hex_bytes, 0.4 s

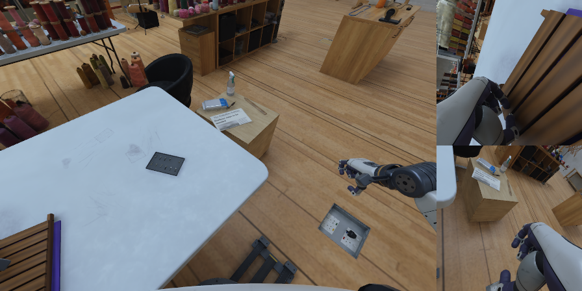R 431 555 312, 0 100 0, -4 0 100, 26, tips 16 18 107, 16 76 107, 6 44 75, -10 40 66, -21 39 59. L -705 646 75, -38 90 -21, 48 0 -88, 4, tips 18 -33 106, 18 -61 108, 7 -44 73, -10 -41 65, -21 -39 58. Base. Head -3 49. Camera 684, 0 76 65, 100 0 0

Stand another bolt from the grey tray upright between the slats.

800800800800800800B9E8008008008008008008008008008008008008008008007E48007C6800800800E8E8028258008047D68017F4802803800800800800800800800800800800800
